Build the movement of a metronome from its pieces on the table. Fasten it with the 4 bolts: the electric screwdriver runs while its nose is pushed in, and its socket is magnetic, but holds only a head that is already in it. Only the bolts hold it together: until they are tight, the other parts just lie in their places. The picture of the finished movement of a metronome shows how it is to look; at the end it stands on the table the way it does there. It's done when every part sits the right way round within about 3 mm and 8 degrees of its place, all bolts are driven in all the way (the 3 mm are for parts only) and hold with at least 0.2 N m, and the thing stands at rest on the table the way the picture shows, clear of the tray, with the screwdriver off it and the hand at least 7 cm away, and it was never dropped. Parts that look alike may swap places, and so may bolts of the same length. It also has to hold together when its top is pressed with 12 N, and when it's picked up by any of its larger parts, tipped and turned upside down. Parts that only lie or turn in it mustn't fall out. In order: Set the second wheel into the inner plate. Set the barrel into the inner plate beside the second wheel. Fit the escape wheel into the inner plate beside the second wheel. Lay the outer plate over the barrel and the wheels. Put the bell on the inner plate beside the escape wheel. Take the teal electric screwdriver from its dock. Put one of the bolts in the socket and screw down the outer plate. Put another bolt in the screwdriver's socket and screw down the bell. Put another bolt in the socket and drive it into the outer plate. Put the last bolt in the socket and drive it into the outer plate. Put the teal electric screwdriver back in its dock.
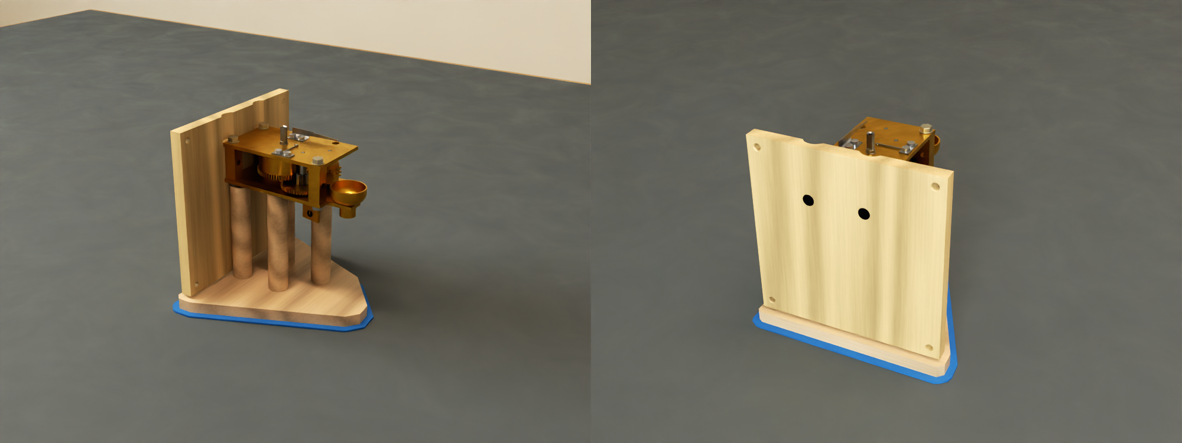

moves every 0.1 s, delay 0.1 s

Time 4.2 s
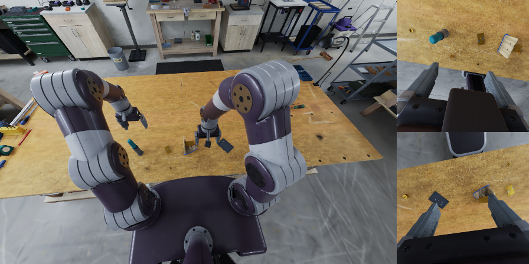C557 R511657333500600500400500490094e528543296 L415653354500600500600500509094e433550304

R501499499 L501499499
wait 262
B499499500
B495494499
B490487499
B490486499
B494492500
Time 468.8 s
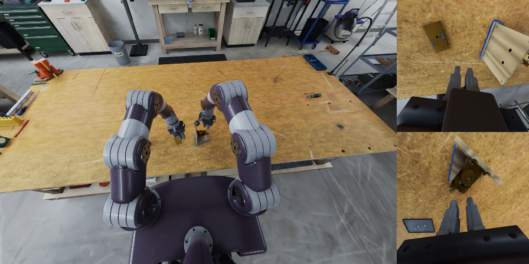C557 R515686377503600507419499559018e525576329 L474693359527595487596474508020e455581327

R500499499 L478525512504478516500
L477531512505478516500
L483529510505482513500
L489523507504487509500
L495514503
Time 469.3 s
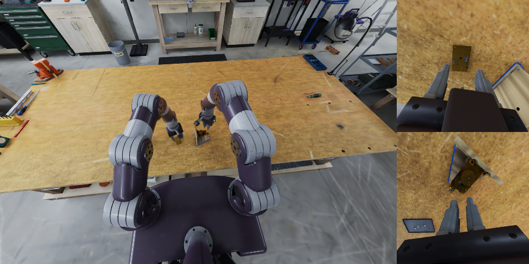C557 R514686377503600507419499559018e525575329 L464705365506600498592495540052e457588329

L498507501502498502500
hold
hold
hold
hold
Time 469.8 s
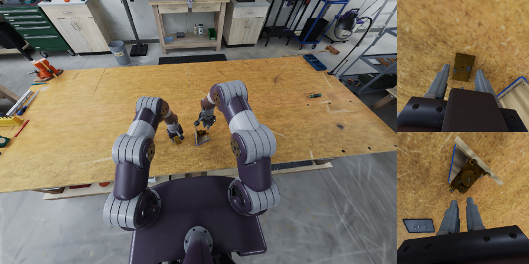C557 R514686377503600507419499559018e525575329 L463709367502600501589498545052e457592330

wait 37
L500501499
L500503499
L500505500
L500504500
L500504500
L500504499
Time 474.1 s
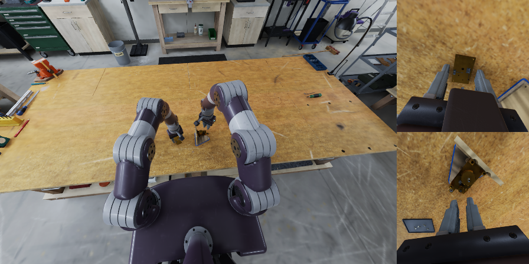C557 R514686377503600507419499559018e525575329 L463711367502600501589498545052e458593331

L500505499
hold
L500502499
hold
L501500499
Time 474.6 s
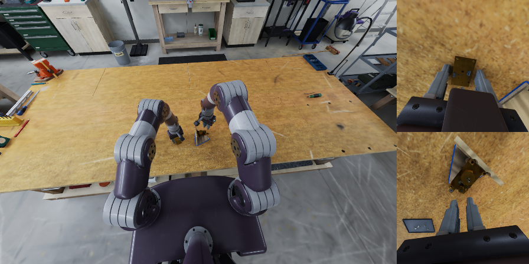C557 R514686377503600507419499559018e525575329 L463713367502600501589498545052e458595331

L501500499
hold
hold
hold
hold
L500499499
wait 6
L500499499500500500460
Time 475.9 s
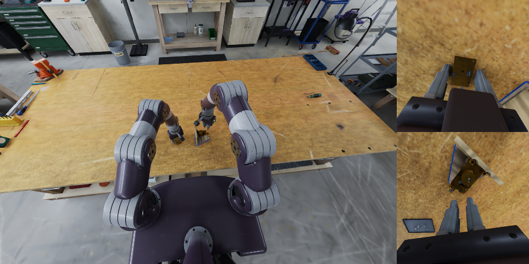C557 R514686377503600507419499559018e525575329 L463714367502600501589498545052e458596331

L500499499500500500460
L500499499500500500460
L500499499500500501490
L500499499500500501490
L500499499500500500490
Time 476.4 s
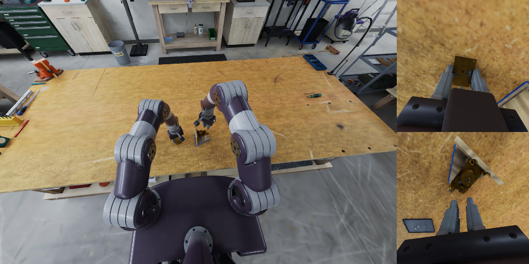C557 R514686377503600507419499559018e525575329 L463714367501600501589498545038e458596331

L500498500
L500496500
L501494500
L501491499
L501488499
